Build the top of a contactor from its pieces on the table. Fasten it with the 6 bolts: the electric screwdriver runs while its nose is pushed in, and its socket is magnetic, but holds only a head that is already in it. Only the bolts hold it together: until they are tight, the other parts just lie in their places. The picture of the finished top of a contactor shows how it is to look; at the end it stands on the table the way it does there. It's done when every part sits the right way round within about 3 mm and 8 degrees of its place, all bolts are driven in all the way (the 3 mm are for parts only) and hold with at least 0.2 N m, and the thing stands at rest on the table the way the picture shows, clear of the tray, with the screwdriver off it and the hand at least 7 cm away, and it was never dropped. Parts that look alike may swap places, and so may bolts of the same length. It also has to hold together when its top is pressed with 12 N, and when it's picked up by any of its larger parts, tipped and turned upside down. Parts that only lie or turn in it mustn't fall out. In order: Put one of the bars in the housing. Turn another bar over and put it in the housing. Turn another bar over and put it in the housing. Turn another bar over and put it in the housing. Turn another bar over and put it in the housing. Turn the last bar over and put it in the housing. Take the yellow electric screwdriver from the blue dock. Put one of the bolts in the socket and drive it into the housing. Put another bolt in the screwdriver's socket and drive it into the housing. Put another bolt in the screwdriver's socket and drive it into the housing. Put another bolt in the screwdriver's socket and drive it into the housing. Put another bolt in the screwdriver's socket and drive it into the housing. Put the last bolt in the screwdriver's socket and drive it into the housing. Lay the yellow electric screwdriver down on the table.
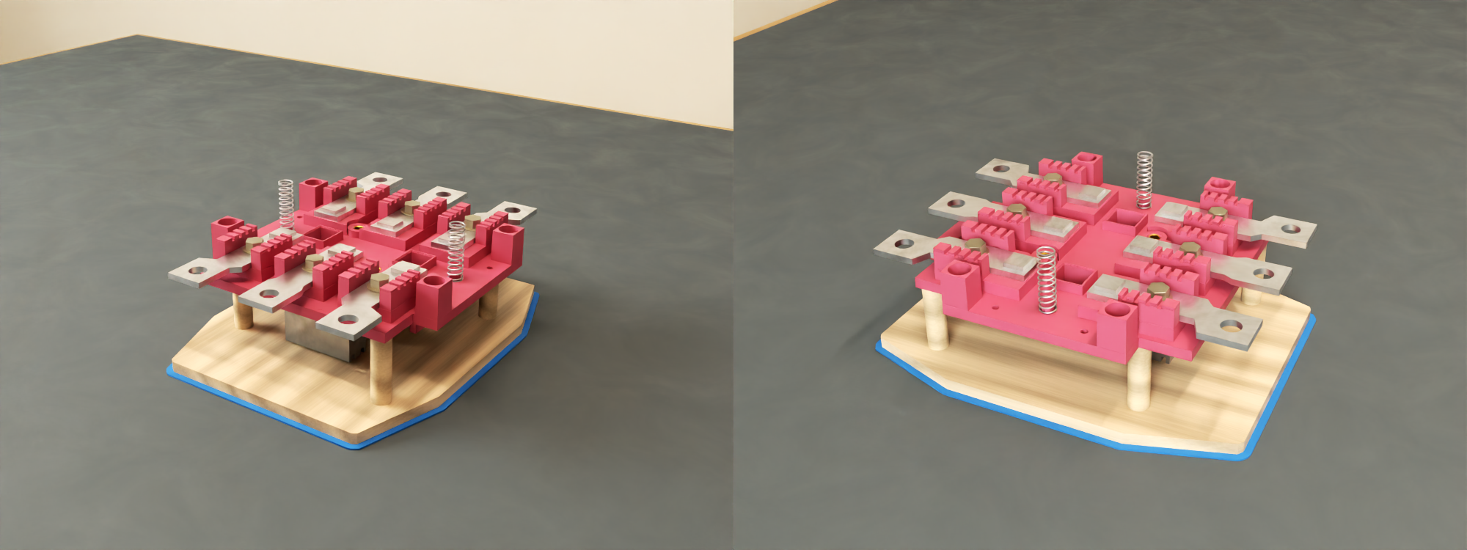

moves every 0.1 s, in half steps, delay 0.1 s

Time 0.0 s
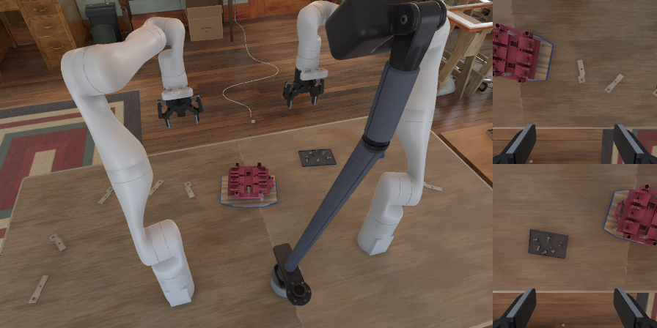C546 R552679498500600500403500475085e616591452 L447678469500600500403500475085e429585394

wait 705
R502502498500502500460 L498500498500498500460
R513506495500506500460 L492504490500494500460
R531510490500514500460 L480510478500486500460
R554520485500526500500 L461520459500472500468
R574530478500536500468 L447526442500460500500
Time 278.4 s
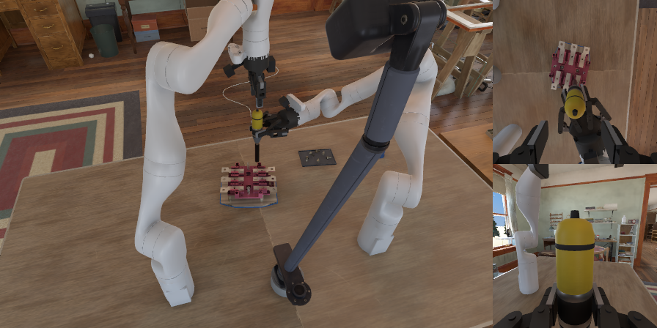C546 R509682466413500451451501587035e641636488 L511650466502600500477500597062e467587400

L502512500500498502500
hold
hold
hold
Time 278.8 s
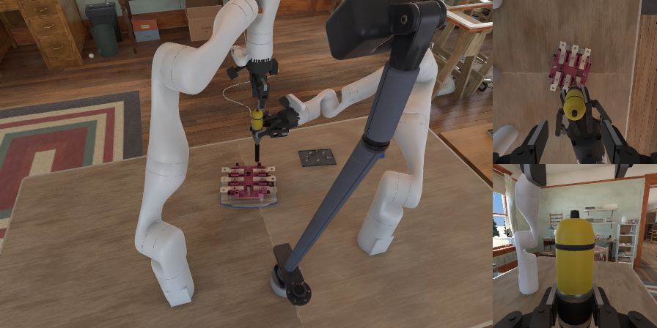C546 R510682466413500451451501587035e641636488 L511652467500600500475500597062e470588402

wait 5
L500508500
L498520500500500498500
L496538499
L495550497
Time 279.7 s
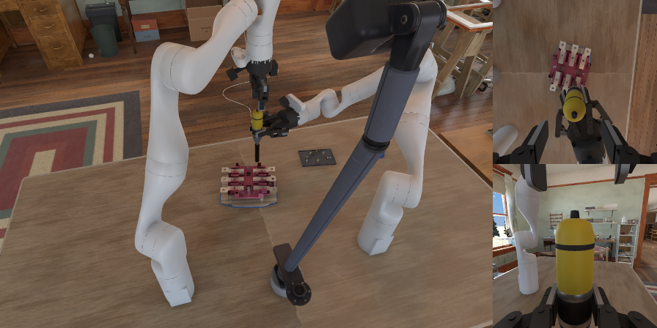C546 R510682466413500451451501587035e641636488 L511654467500600500475500597062e469588401

L498560498
L498560500
L500552500
L498538500
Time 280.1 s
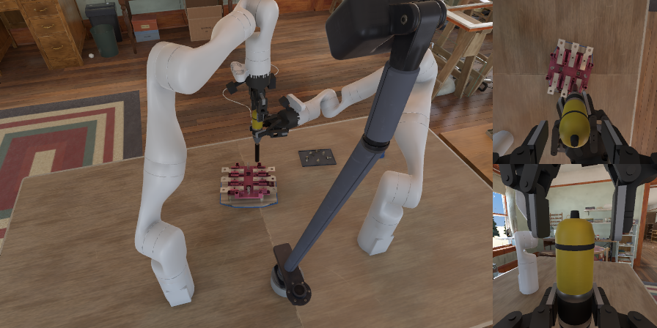C546 R510682466413500451451501587035e641636488 L510666466501600500475500597062e468587400

L500522498
L500514498
L502508500
hold
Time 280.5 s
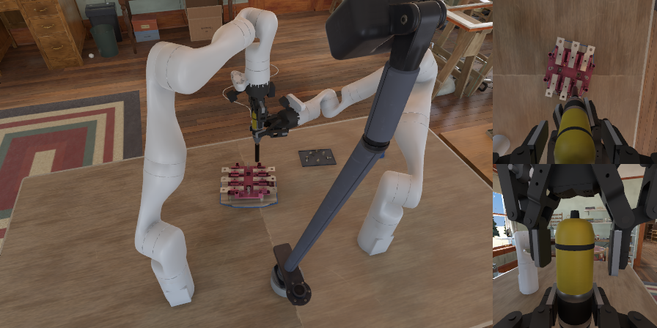C546 R510682466413500451451501587035e641636488 L510672466501600500475500597062e468587400

hold
L500500500500500500460
L500500500500500498460
L500500500500500498460
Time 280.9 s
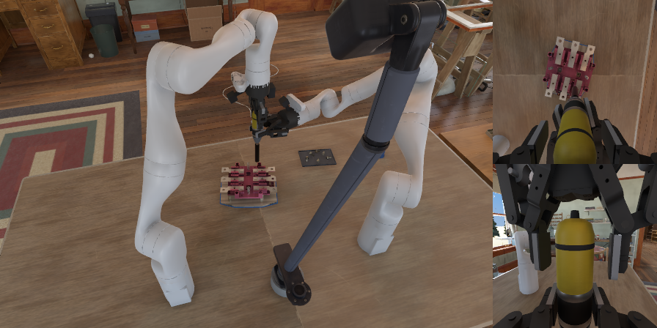C546 R510682466413500451451501587035e641636488 L510672466501600500475500597062e468587400

L500500500500500500460
L502500500500500500461
hold
hold
L500500500
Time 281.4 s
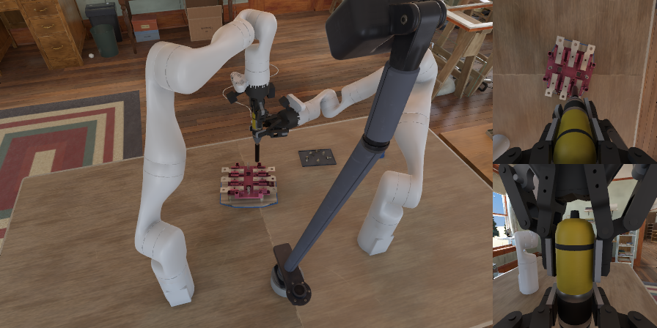C546 R510682466413500451451501587035e641636488 L510672466501600500475500597036e467587400

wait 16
R500500500500500500521
hold
hold
hold
hold
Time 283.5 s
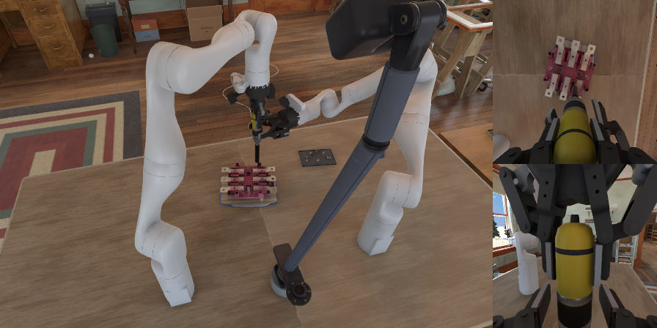C546 R510682465413500451451501587057e641636488 L510673466501600500475500597036e467587400

R509500506
R522500513
R545500528
R566500538502500500460
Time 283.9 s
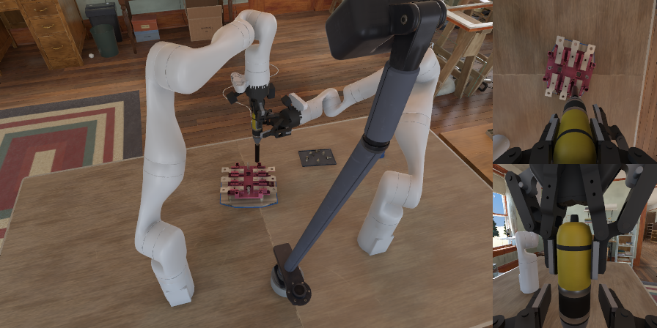C546 R513682467413500451451501587056e642635487 L510673466501600500475500597036e467587400

R578514547512500492460
R582534546526498483460
R578550547542494474460
R574560546554492466500
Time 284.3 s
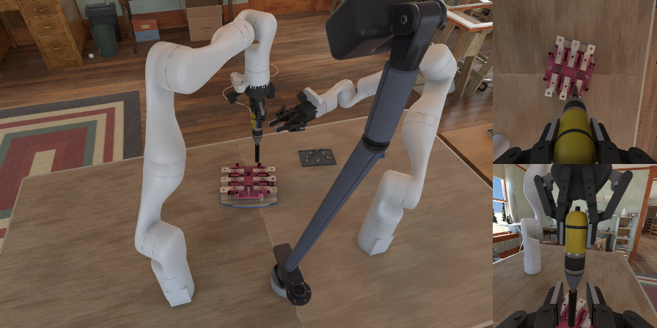C546 R529686476414513451450494587018e650630481 L510673466501600500475500597036e467587400

R571564543559488461500e464410448
R573568542559484461500
R573570542558480459500
R575570544556478456500
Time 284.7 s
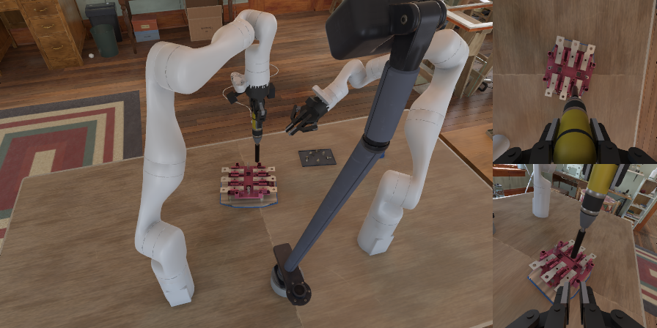C546 R544700485426552458439474575011e646614471 L511673466501600500475500597036e467587400

R576566546554476456500
R578566549552474456500
R574564548549472453500
R574564548545468450500
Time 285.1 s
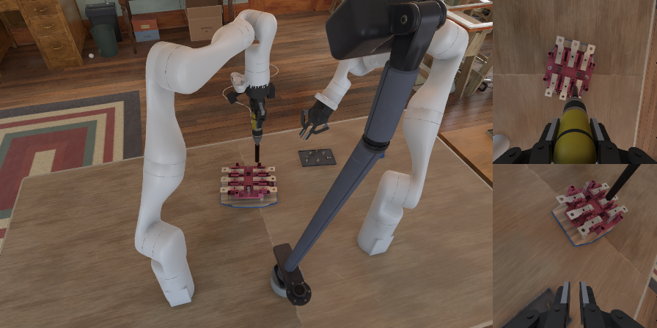C546 R558712494449581471422471555011e636603463 L510673466501600500475500597036e467587400

R574562546541468451500
R573560544538468453500
R562558537531472457500
R545556530523480466500
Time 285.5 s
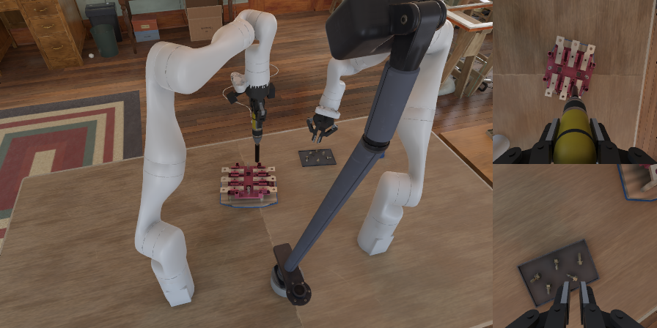C546 R573725503483598489405487529011e623598461 L510673466501600500475500597036e467587400

R529550518515488479500
R511542506
R502528502
hold
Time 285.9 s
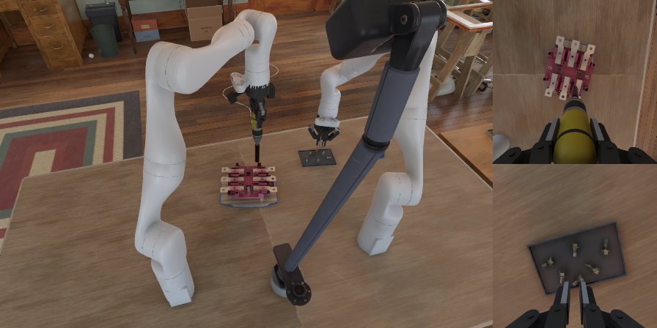C546 R580736508499600499402499519011e614599464 L510673466501600500475500597036e467587400

hold
hold
hold
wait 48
R499502496
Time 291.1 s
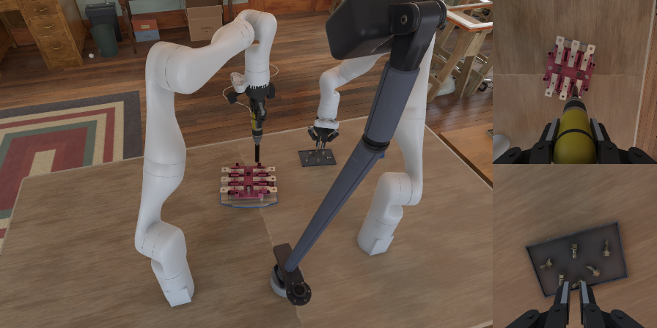C546 R580737507500600500402500519011e613600465 L510673466501600500475500597036e467587400

R498508489
R496518479
R495528473
R494534468
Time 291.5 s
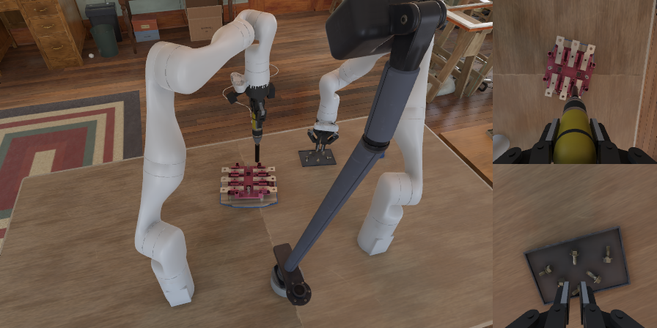C546 R579740505500600499402500519011e613600465 L510673466501600500475500597036e467587400

R496530479
R498524489
R497520493
R499518496
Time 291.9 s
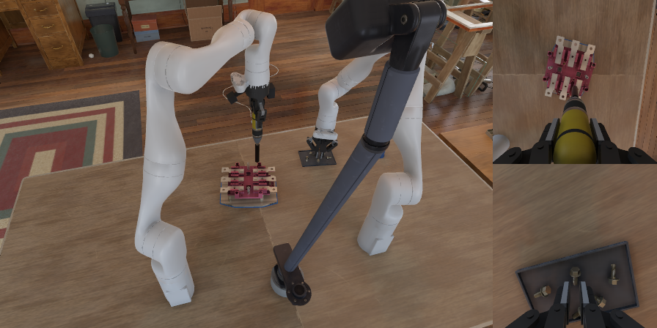C546 R579746501500600500402500519011e610601467 L510673466501600500475500597036e467587400

R500514498
R500510498500500498500
hold
hold
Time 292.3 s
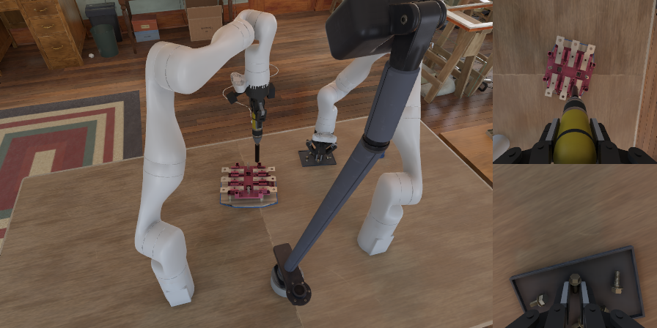C546 R578748500500600500402500519011e609603469 L510673466501600500475500597036e467587400

hold
R500500500500500500489
hold
hold
hold
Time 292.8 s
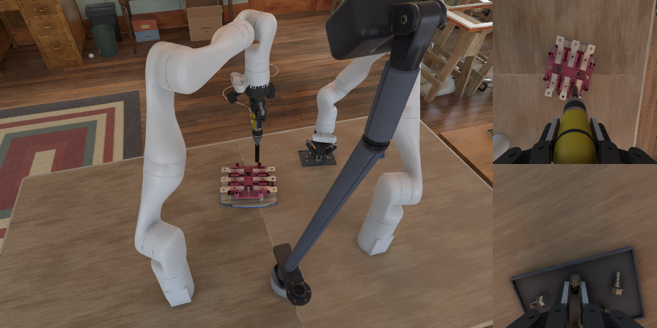C546 R578748500501600500402501519010e608603469 L510673466501600500475500597036e467587400

hold
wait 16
R500496500 L502496498500504500500
R500484502e500490488 L507492497500512500500
R496470497499502504500 L514486493500524500500
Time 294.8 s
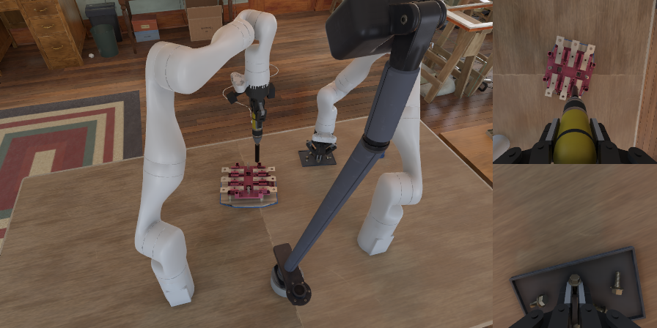C546 R578748500501600500402501519005e608603469 L511673466501600500476500597036e467587400

R484454487493508513500 L523478488500542500500
R472448470485518523500 L530472486500554502500
R458450457474528536500 L531468486502558500500
R448458444464534544500 L530470484500558500500
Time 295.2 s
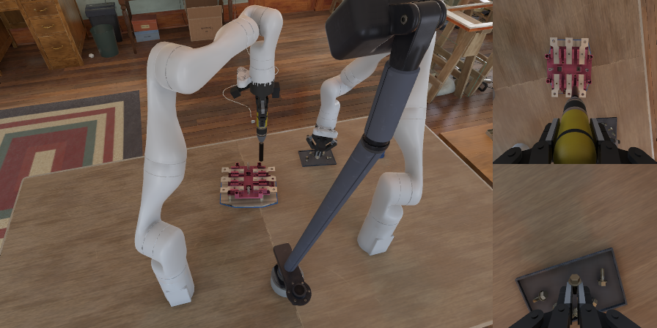C546 R575740497492600496403494525005e615599464 L515669464501600500503500600036e468587401

R443460441457536548500 L532468484500560500500
R439458440453536548500 L536468485500562500500
R441458439450536547500 L534470485500562500500
R442458437448534544500e594570528 L532472484500560500500
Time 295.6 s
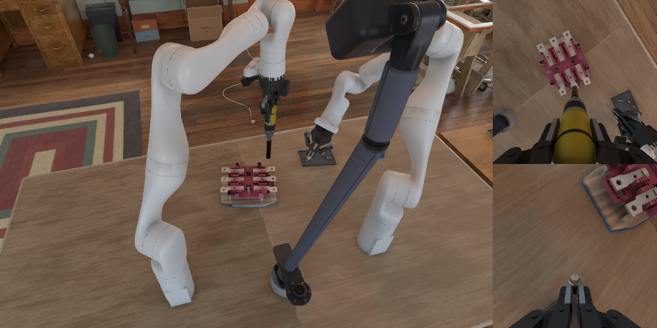C546 R564731485460588476418477552005e636604465 L522662461501600500546500589036e470588402

R443458437444530544500 L532472484500560500500
R442458437442526541500 L534470485500560500500
R443458437439524540500 L532472484500560500500
R442456437439520537500 L530480484500556500500
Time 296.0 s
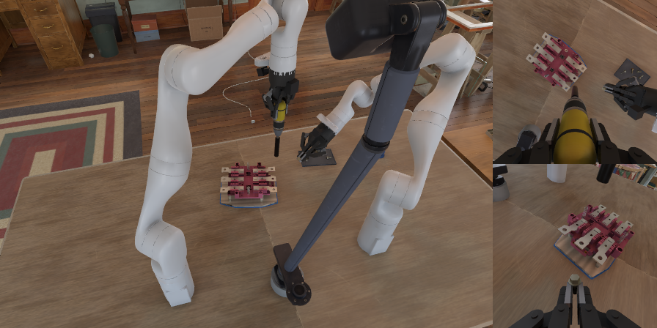C546 R552722472431560459438481576005e653619471 L529657458500600500580500560036e473590404

R444462444449514530500 L525494487500550500500
R447472450463508523500e519580535 L520508490500540500500
R458486465479506512500 L511522494500522500500
R468496477 L504524499
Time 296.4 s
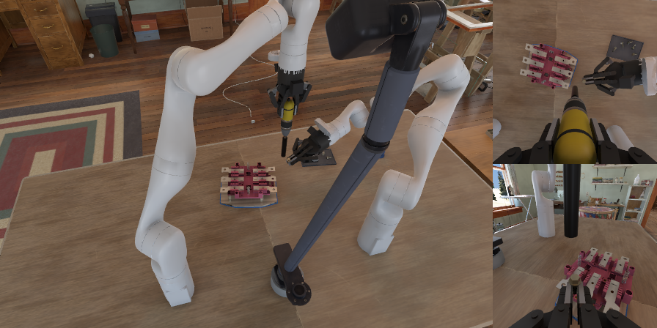C546 R542715462418530452449497586005e662639479 L534655455500600499595500531036e475592405

R484500490 L500516500
hold
R500500500500500500500
hold
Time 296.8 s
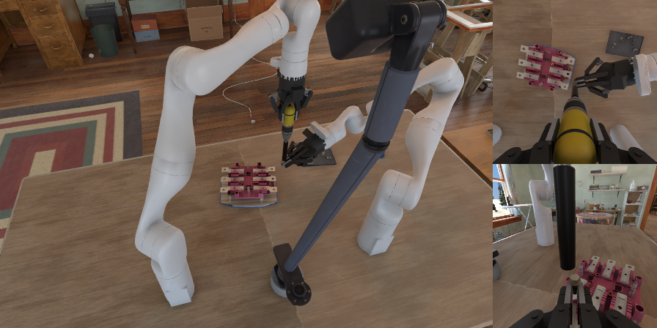C546 R536714457416524452450501587005e661642481 L535659455500600499597500525036e475591405

hold
L500498500500502500500
Le494502507
hold
hold
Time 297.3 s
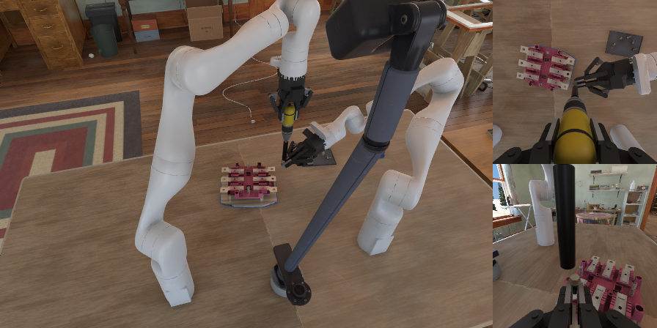C546 R536714457416524452450501587005e661642481 L535659454500600500597500524036e474591406

hold
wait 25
R500498498
R503496496
R503494495
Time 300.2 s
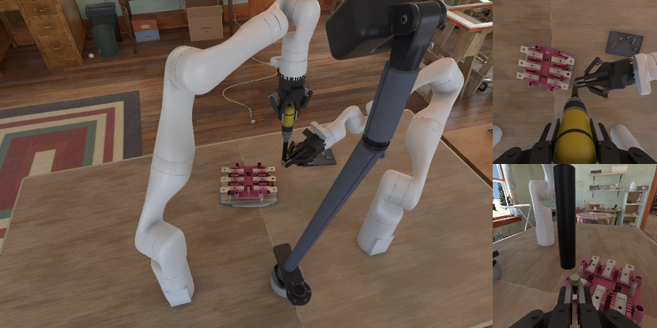C546 R536714457416524452450501587005e661642481 L535659455500600500597500524036e474592406

R504494493
R502492492
R501490496
R500488498
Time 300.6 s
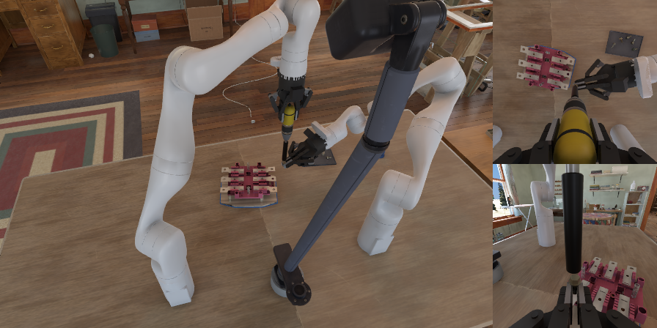C546 R537713456416524452450501587005e661641480 L535659455500600500597500524036e474592406

R500488500
R500492500
R500494500
R500494500
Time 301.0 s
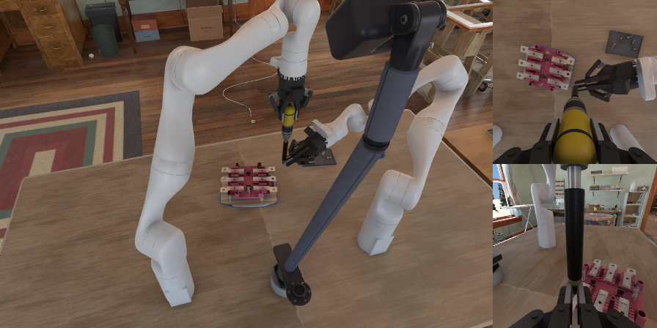C546 R537711456416524452450501587005e661639479 L535659455500600500597500524036e474592406

R500494500
R500494500
R498492500 L500500500
R498492500
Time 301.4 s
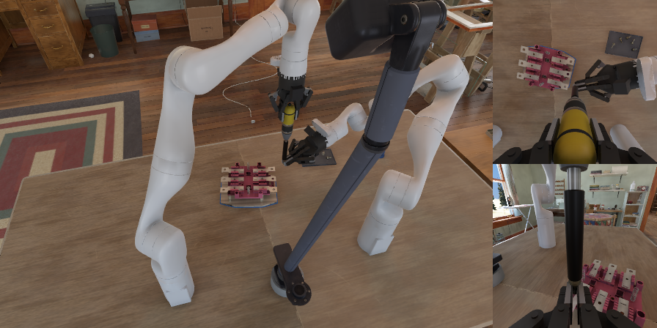C546 R537710456416524452450501587005e661638479 L535659455500600500597500524036e474592406

R500492500
R500492500
R500490500
R500490498
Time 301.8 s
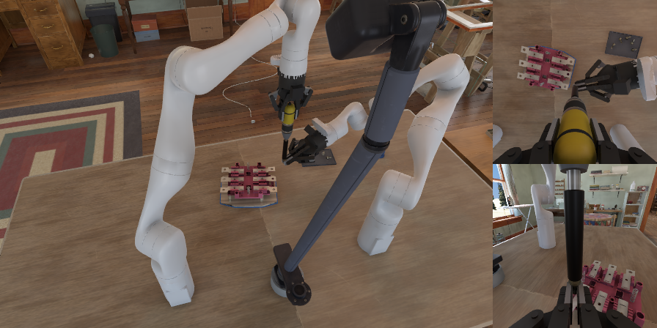C546 R537709456416524452450501587005e661637478 L535658455500600500597500524036e474592406

R500492498
hold
hold
R500500500
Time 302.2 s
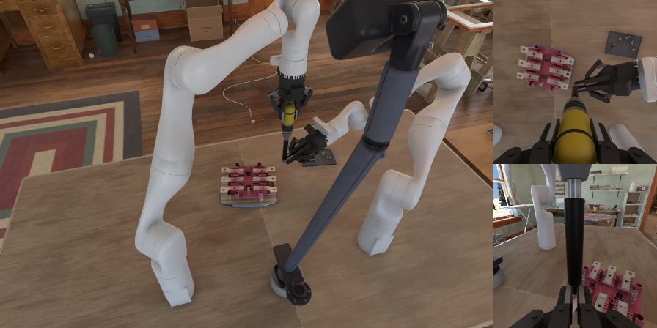C546 R537708456416525452451501587005e661636478 L535658455500600500597500524036e474592406

R500502500
R500502500
hold
hold
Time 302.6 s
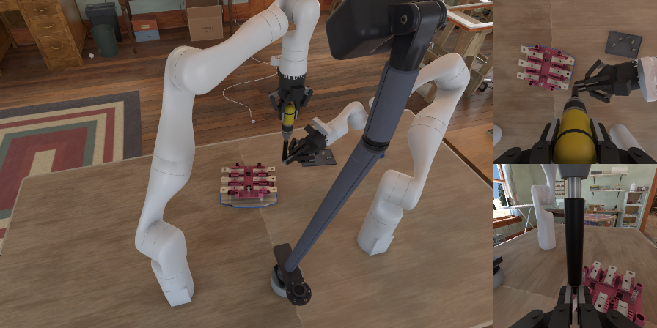C546 R537708456416524452450501587005e661637478 L535658455500600500597500524036e474592406

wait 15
R500500500500500502514
R500500500500500502512
hold
hold
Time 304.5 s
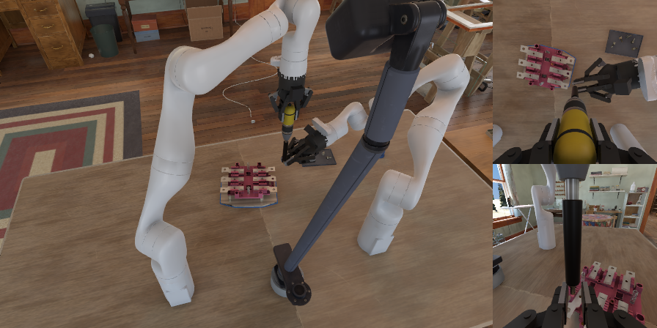C546 R537708456416523452450501587021e662638478 L535659454500600499597500524036e474592406

hold
R509502506 L500486500
R520502512500500498493 L498474500
R534504525498502489500 L491468502
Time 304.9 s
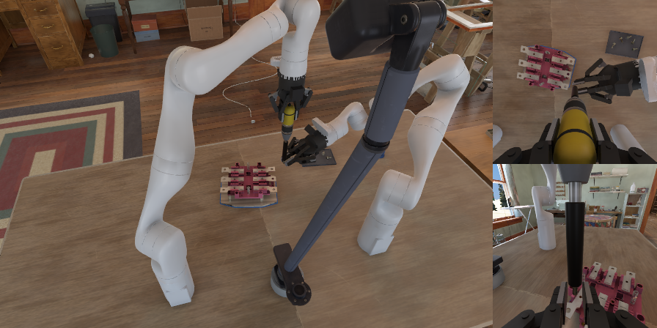C546 R537708456416523451450501587018e662638478 L535659455500600499597500524036e474592406

R542508535494504478500 L483470505
R546518544491508465500 L467500510
R544522544489512453500 L451538512
R541524547491516447500 L442570513
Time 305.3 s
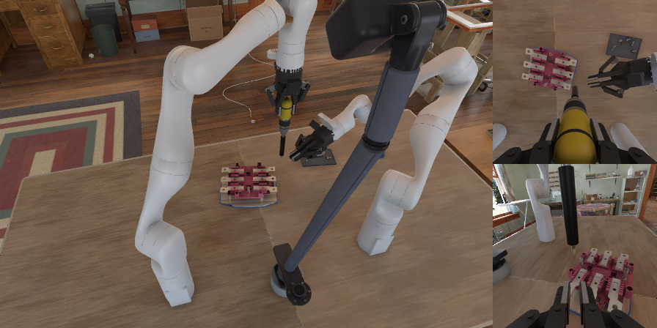C546 R546710463418534453454511588011e660627473 L531654456500600500597500524036e473591405

R541526547491518447500 L440574512
R539528547492522447500 L451568510
R536524544494524448500 L462562508
R536520542496524450500 L478556506
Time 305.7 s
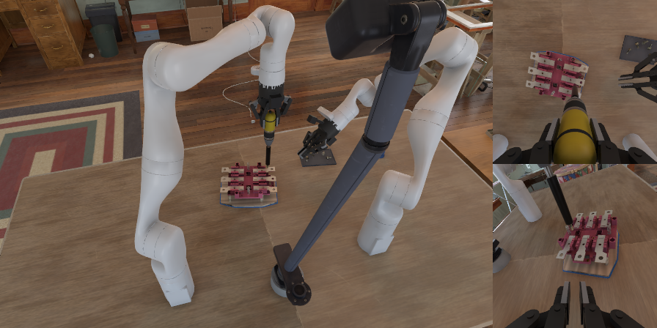C546 R555716472430559460475531592011e645609466 L520670458500600500597500524036e463588403

R537520538498524453500 L489550504
R535520538499526455500 L495542503
R533520539501528457500 L498534500
R531520539504528460500 L500520500
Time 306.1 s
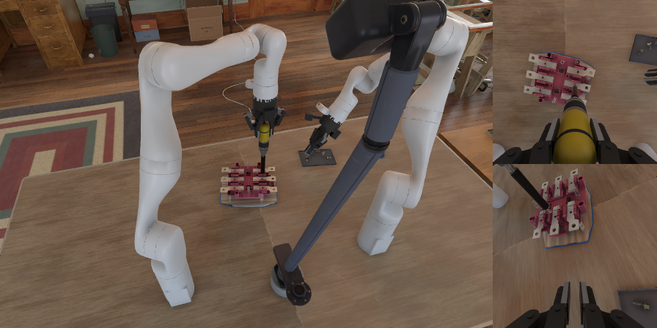C546 R561720480445577468500538593011e630598459 L517680459500600499597500524036e462588404

R529518537504528462500
R529518537506528462500 L500498500
R532518535508528463500
R530516535509528467500
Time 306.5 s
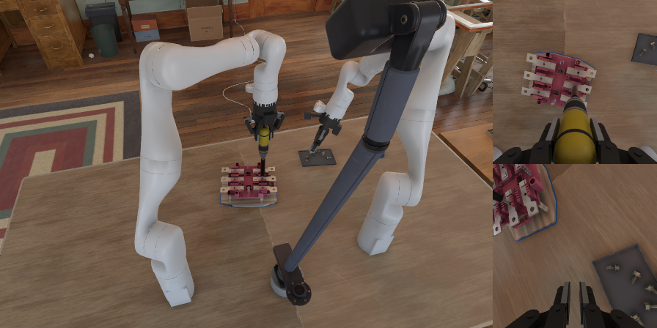C546 R569724489466592481532531589011e617593455 L517684459500600499597500524036e462588404

R528516532510528469500
R526518532510528469500
R525522530510526471500
R525528530512524474500
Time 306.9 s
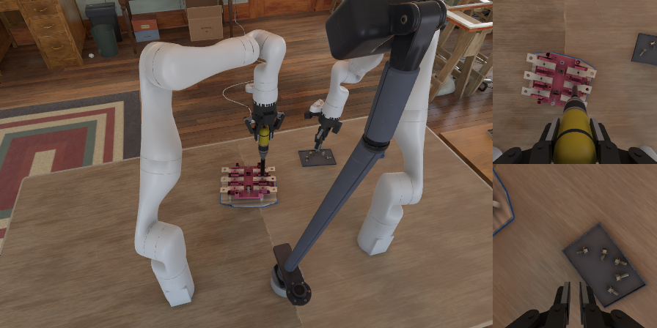C546 R575728496484598492556516582011e606591452 L517684459500600499597500524036e462588404

R521538525511522476500
R514540513508514483500
R507536504504506493500
R502524498
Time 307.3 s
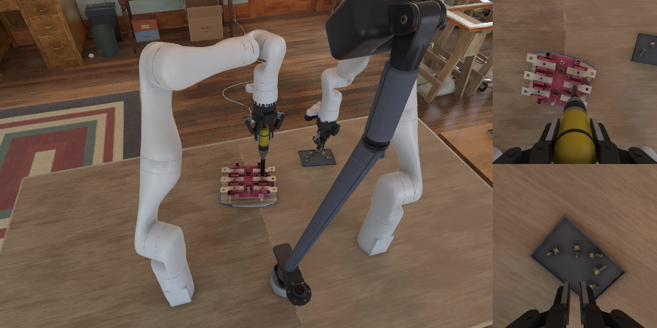C546 R579733501498600499568502573011e595593454 L517684459500600499597500524036e462588404

hold
hold
R500500500
hold
